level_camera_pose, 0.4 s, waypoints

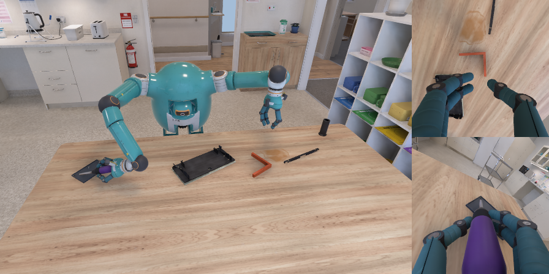R -495 765 869, -90 38 21, -3 -53 84, 24, tips 0 -20 144, 12 22 145, -12 20 146. L 294 564 969, 0 100 0, 53 0 -85, 24, tips 0 21 145, 12 -20 147, -12 -20 147. Base. Camera 1586, 0 55 84, 100 0 0
R376691467410538521497447584024t500500500i500500500m500500500 L573641492500600500553500415024t500500500i500500500m500500500 B500500500

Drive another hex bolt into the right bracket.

R371692467411540521495445583009t500526488i500475489m500480493 Lt500501500m500499500
